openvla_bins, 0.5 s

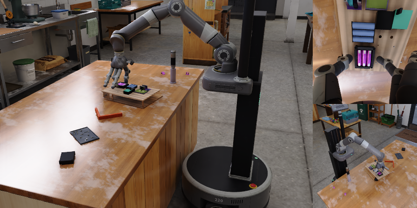R -223 -141 2029, 3 92 39, -52 35 -78, 69, tips 0 -48 176, 30 125 157, 0 45 178, -30 124 157. Base. Camera 751, -2 -92 -39

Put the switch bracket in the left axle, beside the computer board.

127 109 120 128 128 128 117 128 128 128 128 128 128 128 128 128 128 128 128 128 128 128
